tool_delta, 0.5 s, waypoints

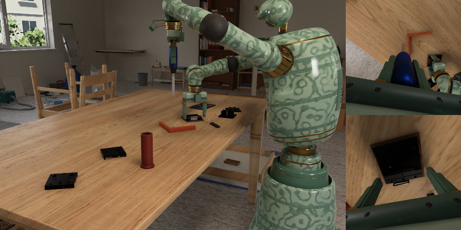R 109 398 1542, 0 100 -1, 95 0 33, 95. L 1 106 1325, 0 100 -1, -5 1 100, 35. Base. Camera 427, 0 25 97, 100 0 0

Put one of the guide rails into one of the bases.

R500500439 L500500499500500500465
